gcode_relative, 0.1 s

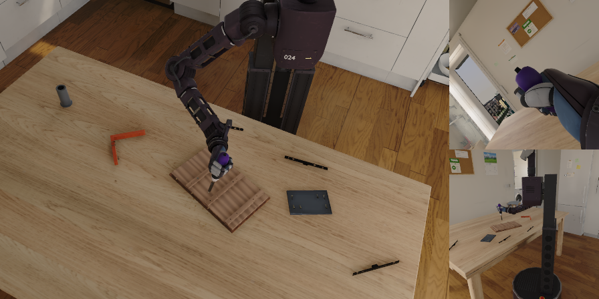R 493 -215 223, 74 67 -1, 65 -72 25, 0, tips 31 55 85, 16 28 62, 4 27 61, -7 24 57, -19 27 49. Base. Camera 1175 -294 1208, -62 4 -79, 0 100 6

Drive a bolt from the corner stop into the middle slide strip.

G91 G1 X-0.4 Y-3.4 Z-1.9 A2.4 B-0.1 C-2.0 S0.0
M100 (index) -1.1 0.5 0.0
M100 (middle) 1.2 0.0 0.0
